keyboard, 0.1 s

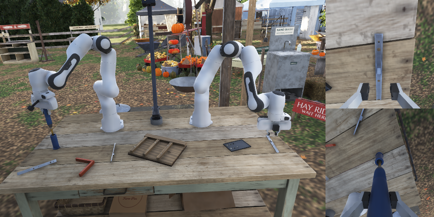R -789 526 1317, 0 100 0, -91 0 41, 32. L 684 736 1273, 0 100 0, 99 0 -12, 36. Camera 798, -2 38 93, 100 5 0

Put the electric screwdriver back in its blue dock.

R> d1 f14 x31
